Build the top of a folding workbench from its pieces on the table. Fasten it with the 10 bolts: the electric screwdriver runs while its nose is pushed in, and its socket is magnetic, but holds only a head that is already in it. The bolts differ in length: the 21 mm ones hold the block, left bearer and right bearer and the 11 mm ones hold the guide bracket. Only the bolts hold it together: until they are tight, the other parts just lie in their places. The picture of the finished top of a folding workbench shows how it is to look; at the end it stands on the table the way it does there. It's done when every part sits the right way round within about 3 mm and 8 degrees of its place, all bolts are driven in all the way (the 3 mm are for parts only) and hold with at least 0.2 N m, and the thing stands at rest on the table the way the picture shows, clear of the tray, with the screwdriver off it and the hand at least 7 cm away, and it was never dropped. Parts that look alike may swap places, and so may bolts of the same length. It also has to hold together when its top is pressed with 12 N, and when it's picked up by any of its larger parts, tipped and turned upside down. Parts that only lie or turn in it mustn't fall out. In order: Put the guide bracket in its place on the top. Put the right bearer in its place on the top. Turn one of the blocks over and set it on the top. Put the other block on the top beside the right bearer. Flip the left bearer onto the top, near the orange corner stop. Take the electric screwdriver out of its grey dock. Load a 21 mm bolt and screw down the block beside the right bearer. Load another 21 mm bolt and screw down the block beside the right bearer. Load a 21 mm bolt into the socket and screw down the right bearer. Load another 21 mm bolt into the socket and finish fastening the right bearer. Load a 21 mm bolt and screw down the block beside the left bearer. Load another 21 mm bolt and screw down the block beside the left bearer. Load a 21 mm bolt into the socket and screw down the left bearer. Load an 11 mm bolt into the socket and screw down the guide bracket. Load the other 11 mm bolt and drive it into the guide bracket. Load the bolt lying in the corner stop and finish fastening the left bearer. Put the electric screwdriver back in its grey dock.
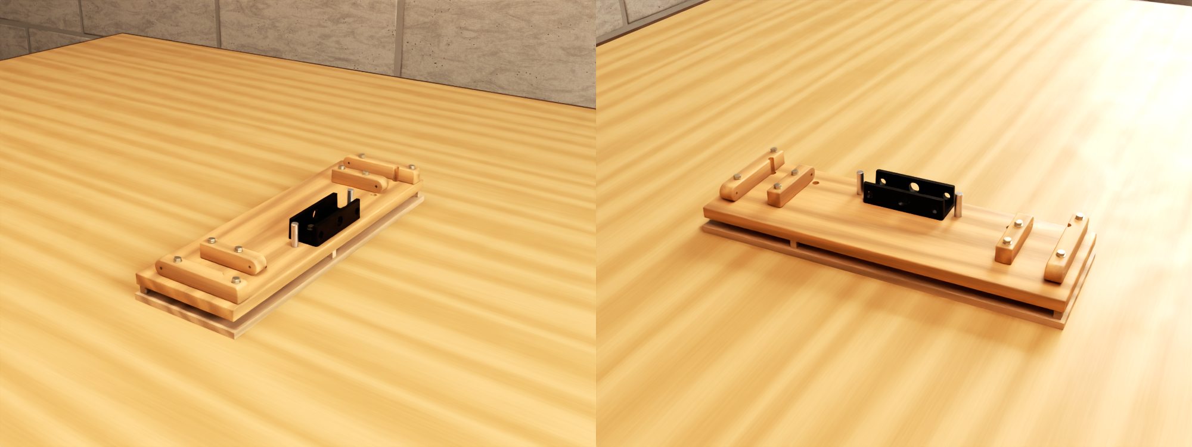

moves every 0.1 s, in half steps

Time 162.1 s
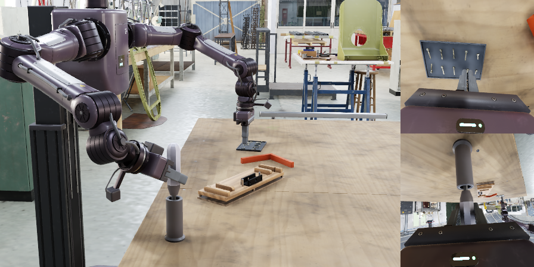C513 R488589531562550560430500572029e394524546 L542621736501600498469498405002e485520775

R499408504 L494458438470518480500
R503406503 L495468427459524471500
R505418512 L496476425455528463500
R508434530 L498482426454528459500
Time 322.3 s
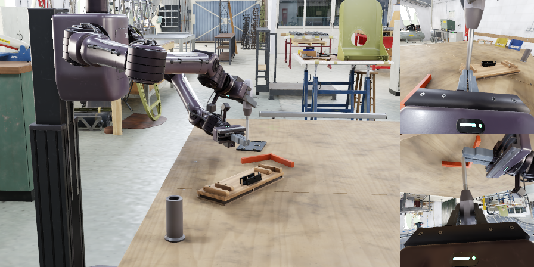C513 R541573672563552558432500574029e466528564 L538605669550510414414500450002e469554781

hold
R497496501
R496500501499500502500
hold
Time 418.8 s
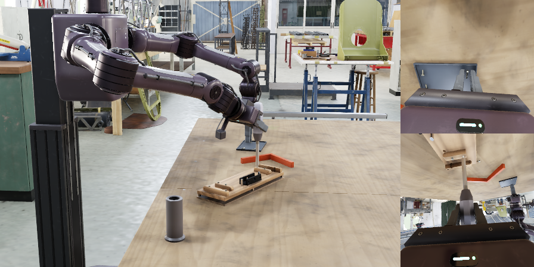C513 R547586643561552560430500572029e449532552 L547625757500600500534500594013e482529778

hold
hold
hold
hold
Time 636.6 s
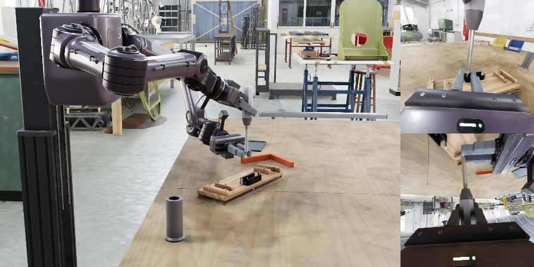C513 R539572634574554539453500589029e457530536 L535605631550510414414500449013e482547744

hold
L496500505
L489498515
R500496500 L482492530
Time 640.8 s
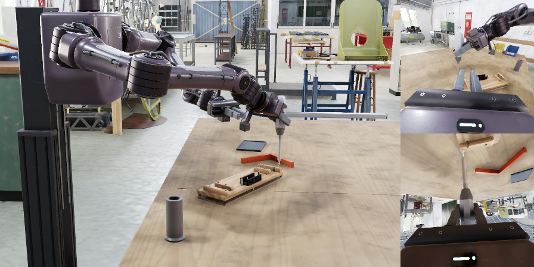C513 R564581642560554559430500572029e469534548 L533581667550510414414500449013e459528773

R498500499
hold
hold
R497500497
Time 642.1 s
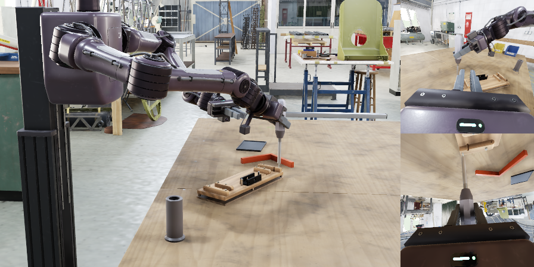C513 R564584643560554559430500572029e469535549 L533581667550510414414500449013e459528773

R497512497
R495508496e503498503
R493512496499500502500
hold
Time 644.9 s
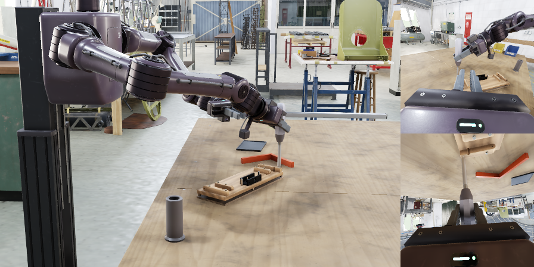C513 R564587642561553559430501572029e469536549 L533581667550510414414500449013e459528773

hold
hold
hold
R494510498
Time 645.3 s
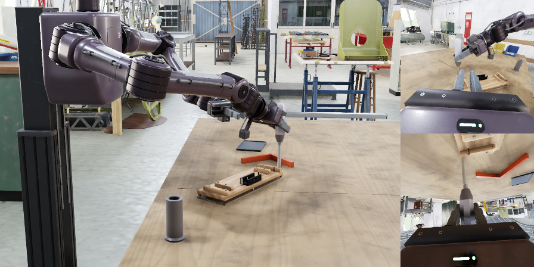C513 R564587642561553559430501572029e469536549 L533581667550510414414500449013e459528773

hold
R492510498
hold
hold
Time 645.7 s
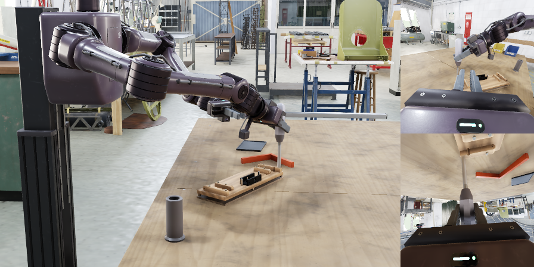C513 R564587642561553559430501572029e469536549 L533581667550510414414500449013e459528773

R495510496
hold
hold
R494510498
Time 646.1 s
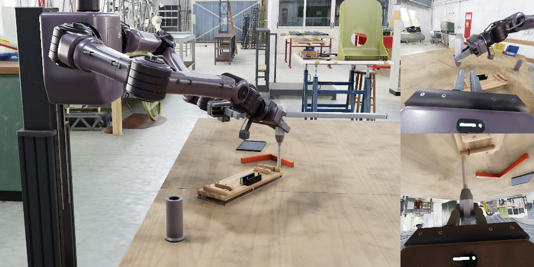C513 R564587642561553559430501572029e469536549 L533581667550510414414500449013e459528773

hold
hold
hold
hold
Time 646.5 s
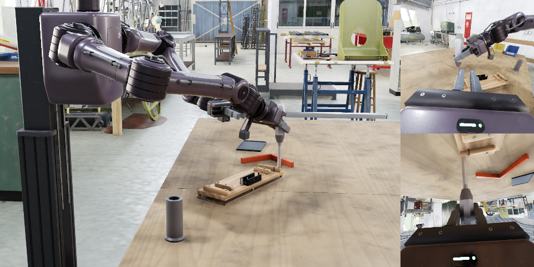C513 R564587642561553559430501572029e469536549 L533581667550510414414500449013e459528773

hold
hold
hold
hold
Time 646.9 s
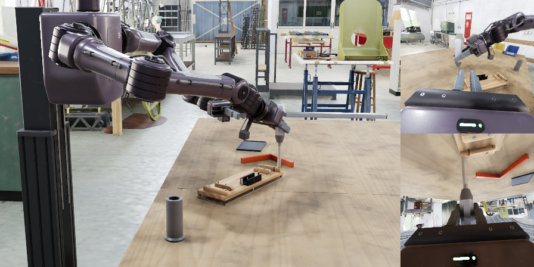C513 R564587642561553559430501572029e469536549 L533581667550510414414500449013e459528773

hold
hold
hold
hold
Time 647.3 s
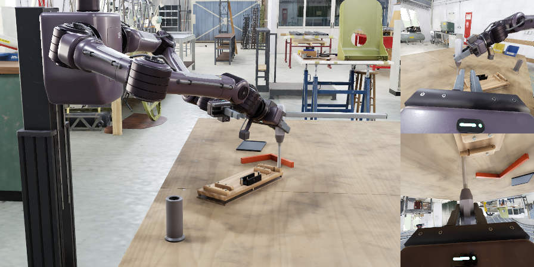C513 R564587642561553559430501572029e469536549 L533581667550510414414500449013e459528773

hold
hold
hold
hold
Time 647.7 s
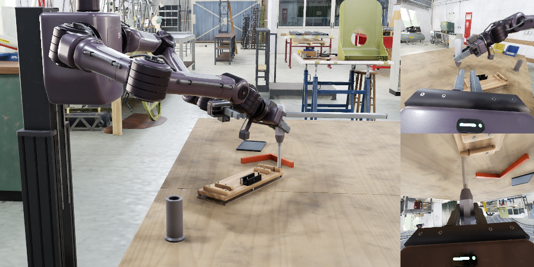C513 R564587642561553559430501572029e469536549 L533581667550510414414500449013e459528773

R496504499
R498500499
R498498499
R498496499
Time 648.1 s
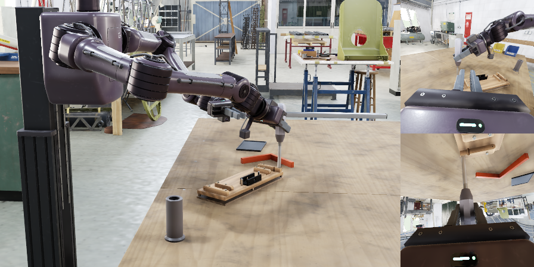C513 R564587642561554559430500572029e469536549 L533581667550510414414500449013e459528773

hold
hold
R494498498
R494504498
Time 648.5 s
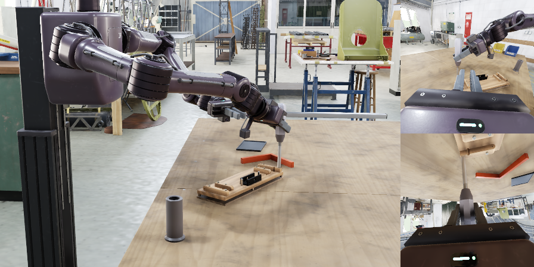C513 R564587642560554559430500572029e469536549 L533581667550510414414500449013e459528773

R492508498
R491512495
hold
hold
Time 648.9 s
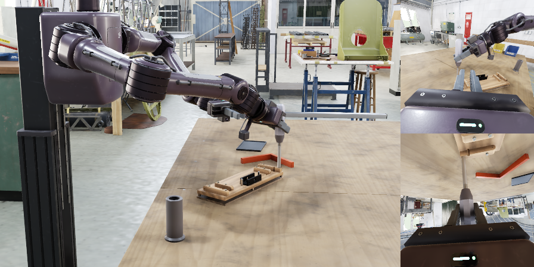C513 R564587642561553559430501572029e468537549 L533581667550510414414500449013e459528773

R495510496
hold
hold
hold
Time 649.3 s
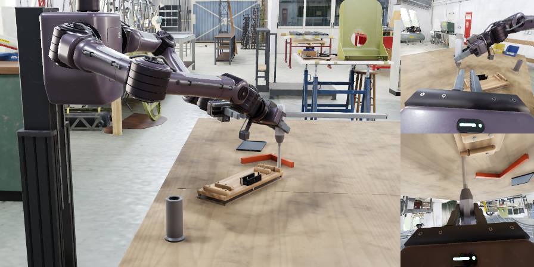C513 R564588642561553559430501572029e468537549 L533581667550510414414500449013e459528773

R495510496
hold
hold
hold
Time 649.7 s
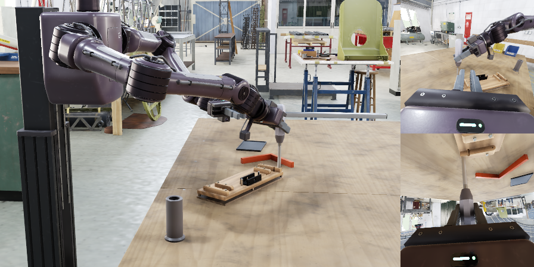C513 R564588642560553560429501571029e469537549 L533581667550510414414500449013e459528773

hold
hold
hold
hold
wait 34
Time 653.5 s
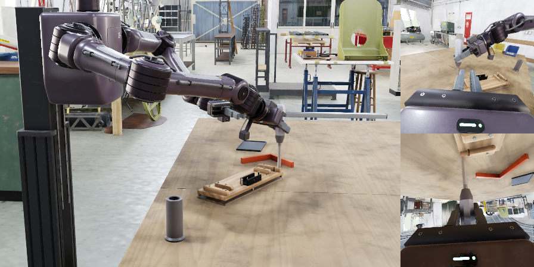C513 R564588642561553559430501572029e469537549 L533581667550510414414500449013e459528773

hold
hold
hold
hold
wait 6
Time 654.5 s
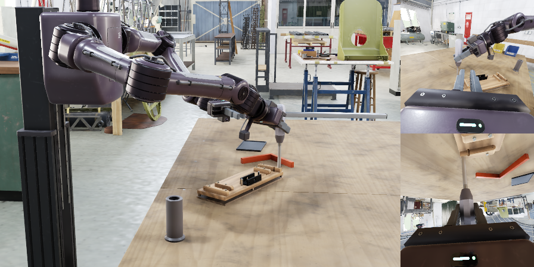C513 R564588642561553559430501572029e469537549 L533581667550510414414500449013e459528773

R495506496501500503500
R495500494504500499500
R490498491510500495500
R484498483516500488500
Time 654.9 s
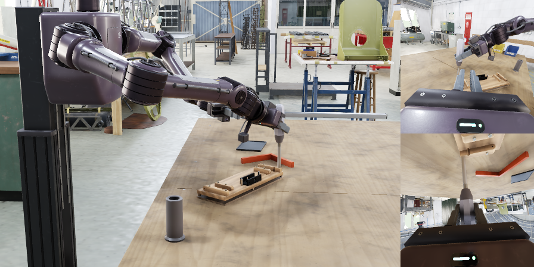C513 R563587641563547562430499572029e467538547 L533581667550510414414500449013e459528773

R478498476522500484500
R477500474524500482500
R479500475522500484500
R480502477521500486500
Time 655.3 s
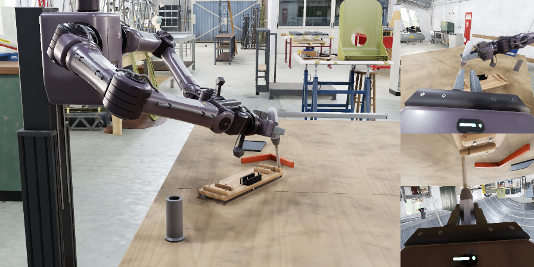C513 R559587635568526568430497571029e457545541 L533581666550510414414500449013e459528773

R483494482514500490500
R488482490
R488466486e495478484
R478460470
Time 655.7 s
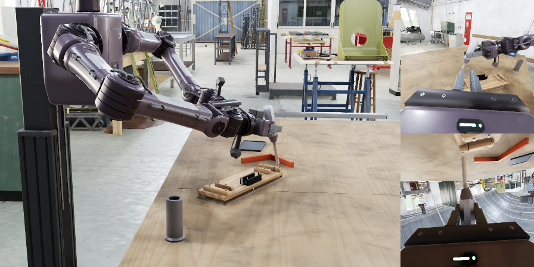C513 R556583632569521569430496571029e453545537 L533582667550510414414500449013e459528773

R465464451500498500500
R455470434499498502500
R451476422497498503500
R448478419493496502500
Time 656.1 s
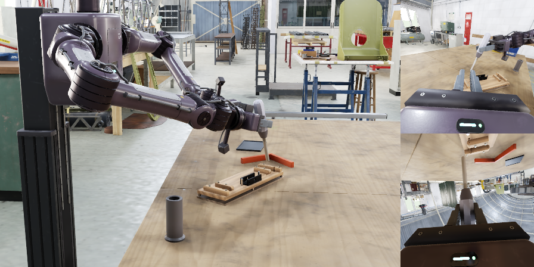C513 R546577617568524569429496571029e441538528 L533581666550510414414500449013e458529773

R445482420492496504500
R446484423492496504500
R450484426492494504500
R452482426492494506500
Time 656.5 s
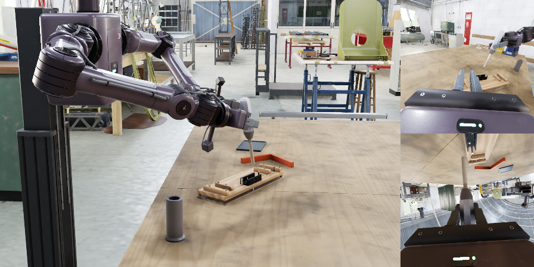C513 R534574600564531570427498568029e424529522 L533581666550510414414500449013e459529773

R450482426492494506500
R448482423492494506500
R447482421492494506500
R447484421492496504500
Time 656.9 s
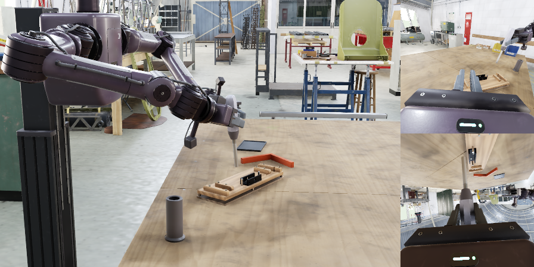C513 R522570583560538570424498565029e409521520 L533581666550510414414500449013e459529773

R449484421492496504500
R448484423492494506500
R446482423490494505500
R446480423491494503500e455486509
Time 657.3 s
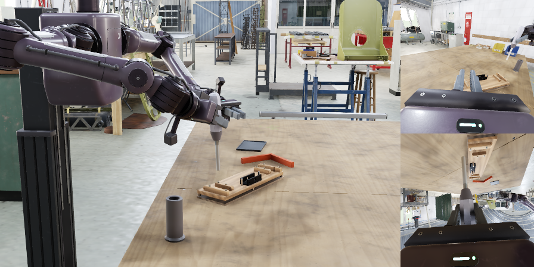C513 R510567566556545570422500563029e396515522 L533581666550510414414500449013e459529773

R446480423492494504500
R447482421492494506500
R447488421492496506500
R447488421494496505500
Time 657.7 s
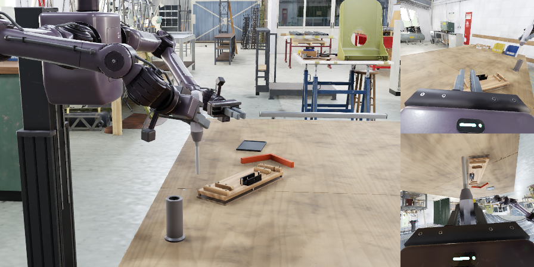C513 R499563548552551569420500560029e387512525 L533581666550510414414500449013e459528773

R444494422494496505500
R442504423495496503500
R452520437
R467536456
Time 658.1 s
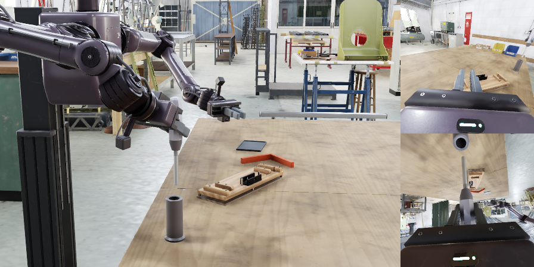C513 R488566533549553569419500558029e385507526 L533581666550510414414500449013e459528773

R482556476499500502500
R493570489
R499572497
R502566501
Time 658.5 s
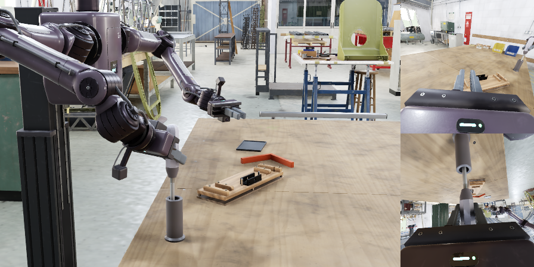C513 R487582531549554569419499558029e388509525 L533581666550510414414500449013e459528773

R499552502498500499500
R497536503
R497520503
hold
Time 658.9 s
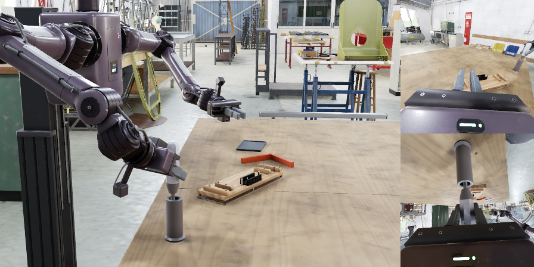C513 R487589531549554568419500558029e391511524 L533581666550510414414500449013e459528773

hold
R497496501
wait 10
R499500504
R500504506
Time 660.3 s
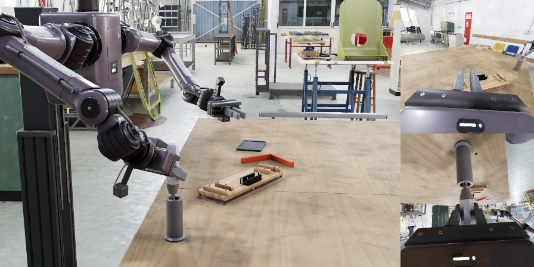C513 R487590531549554568419500558029e391511523 L533581666550510414414500449013e459528773

R502506507
R500506506
R499508504
R499508502
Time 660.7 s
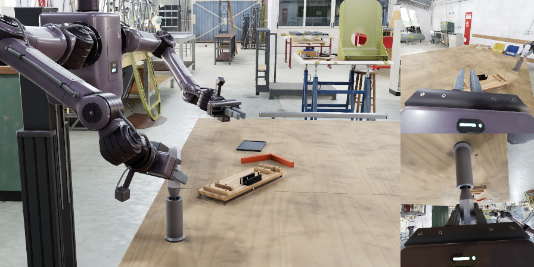C513 R487592532549554569419500558029e392512523 L533581666550510414414500449013e459528773

R497508501
R497508501
R497508501
R499504502
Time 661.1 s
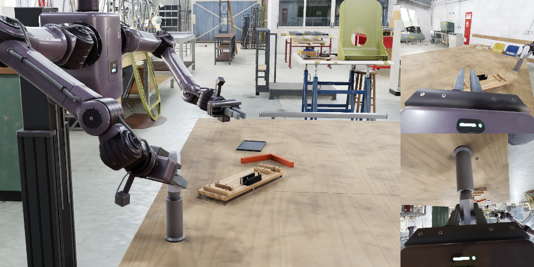C513 R487595532549554569419500558029e393513523 L533581666550510414414500449013e459528773

R499502502
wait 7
R499498502500500500523
hold
hold
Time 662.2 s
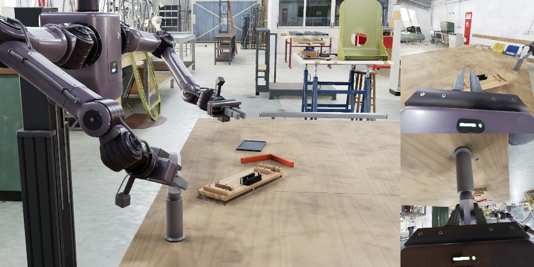C513 R487595532548554569419499558029e394513523 L533581666550510414414500449013e459528773

hold
hold
hold
hold
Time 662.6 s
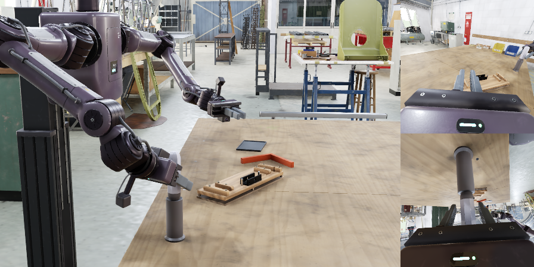C513 R488595532549554569419500558052e394513523 L533581666550510414414500449013e459528773

R493494496
R487486488
R482480478
R476474470
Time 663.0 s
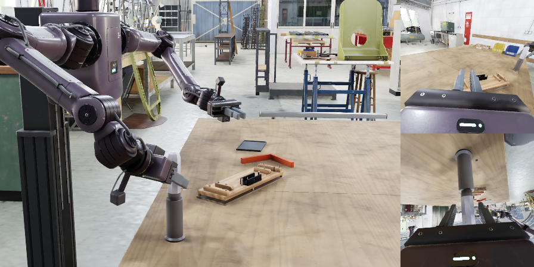C513 R485592528549554568419500558052e393512523 L533581666550510414414500449013e459528773

R473470465
R473468465
R476472470
R479478475
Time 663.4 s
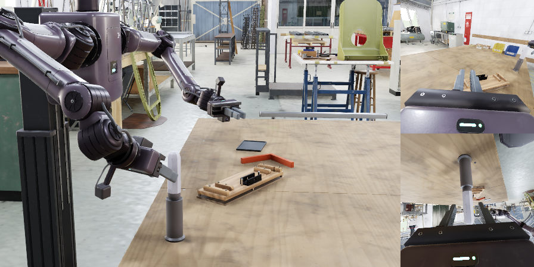C513 R479586520549554568419500558052e391509524 L533581666550510414414500449013e459528773

R485486487
hold
hold
hold
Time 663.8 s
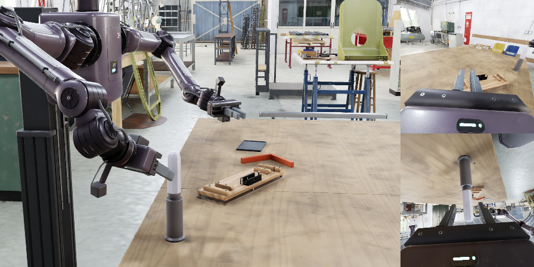C513 R478585519549554569419500558052e391508524 L533581666550510414414500449013e459528773

hold
hold
hold
hold
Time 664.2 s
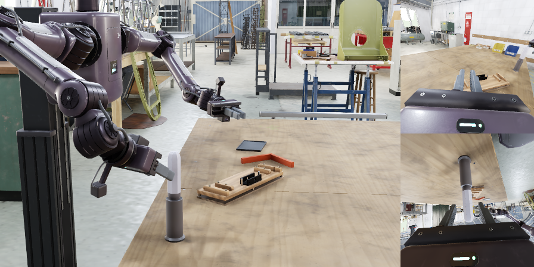C513 R478585519549554569419500558052e391508524 L533581666550510414414500449013e459528773

hold
hold
hold
hold
